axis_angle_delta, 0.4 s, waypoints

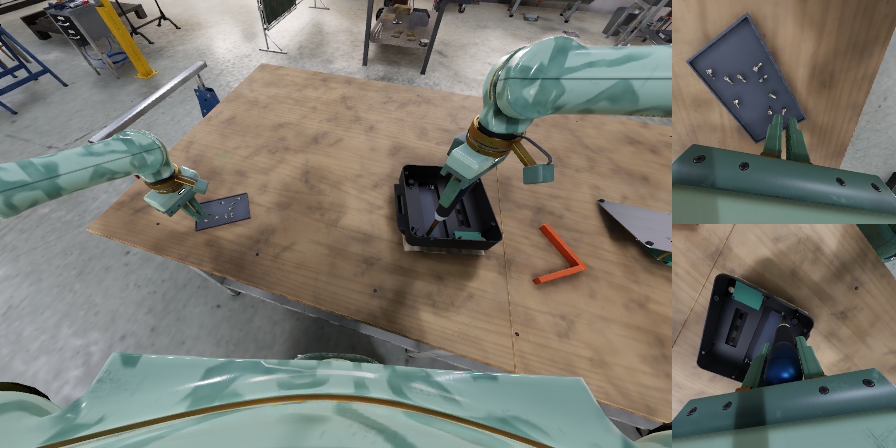R 457 -216 186, -1 -1 -100, -62 79 0, 35. L 486 390 36, 0 0 -100, -92 40 0, 7. Base. Head 3 58. Camera 162 4 532, 53 2 -85, 5 -100 0

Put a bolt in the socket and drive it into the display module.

right position: 0.0 -0.1 -0.4; rotation: 0.88 -0.41 -0.23 0.4; gripper: 2.5
left position: 0.1 0.0 -0.1; rotation: -0.13 0.22 -0.97 0.9; gripper: 0.9
base: 0.0 0.1 0.0
head: -0.6 -0.3
